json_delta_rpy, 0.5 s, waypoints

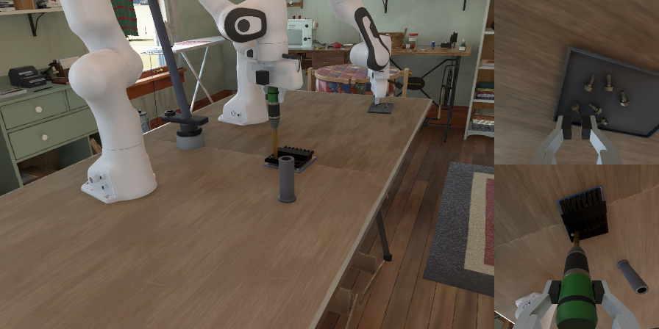R 365 -42 975, 0 0 -100, 94 -35 0, 35. L 495 726 785, 0 0 -100, 38 -93 0, 11. Camera 875 -1063 1251, -47 79 -39, 87 49 -6

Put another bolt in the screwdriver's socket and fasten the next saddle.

{"right": {"position": {"x": 0.6, "y": 0.1, "z": 17.7}, "rotation": {"roll": 0.0, "pitch": 0.1, "yaw": 0.0}, "grip": 0.31}, "left": {"position": {"x": 0.8, "y": -0.3, "z": -6.6}}}
